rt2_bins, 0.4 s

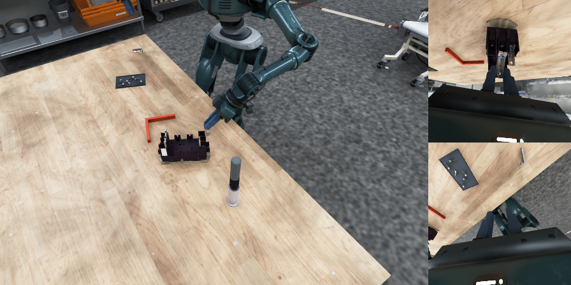R 326 -337 1047, -17 20 -97, -77 -64 0, 28. L 609 335 915, 48 -44 -76, 79 59 15, 17. Base. Camera 1196 805 1654, -53 -40 -75, -60 80 0

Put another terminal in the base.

0 128 128 128 128 128 128 190 126 112 123 99 141 137 255 128 128 128
